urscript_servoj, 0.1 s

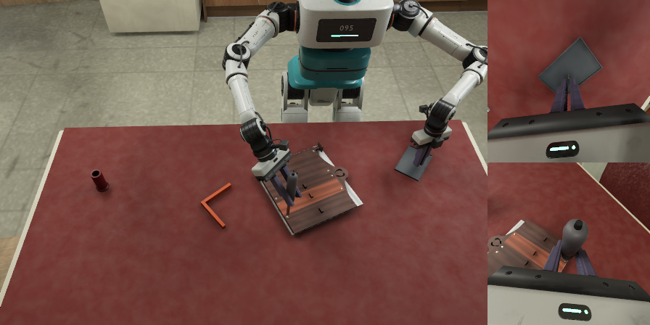R joints 95 33 -107 48 -49 52 133, 724 -218 166, 42 49 -76, 76 -65 0, 31. L joints 71 52 -79 97 -104 86 -115, 487 284 36, 5 1 -100, -35 94 0, 7. Torso joints 312. Base. Camera 1405 -359 1235, -61 -1 -79, 0 100 -2
servoj([1.6633, 0.5745, -1.8627, 0.8319, -0.8516, 0.9052, 2.3129]) # right
rq_move(193) # right
servoj([1.2376, 0.9099, -1.3794, 1.6907, -1.8234, 1.4985, -2.0112]) # left
rq_move(240) # left
set_torso([0.312])
set_base([0.000, 0.000, 0.0000])

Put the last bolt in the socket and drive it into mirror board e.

servoj([1.6698, 0.5764, -1.8621, 0.8317, -0.8515, 0.9116, 2.3151]) # right
rq_move(254) # right
servoj([1.2369, 0.9105, -1.3795, 1.6916, -1.8239, 1.4978, -2.0109]) # left
rq_move(238) # left
set_base([0.000, 0.000, 0.0002])
